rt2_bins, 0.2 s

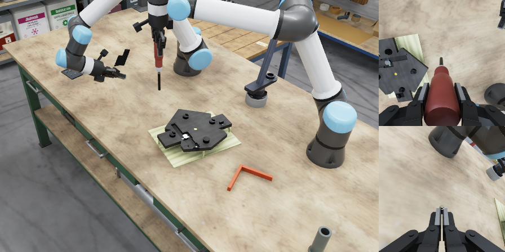R 444 -463 88, -82 29 -49, -4 82 56, 2. L 412 -215 330, 0 -1 -100, -37 -93 1, 36. Camera 1241 849 1063, -53 -55 -64, -74 67 4

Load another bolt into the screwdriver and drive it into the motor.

0 125 163 130 113 160 91 255 127 121 124 128 128 128 176
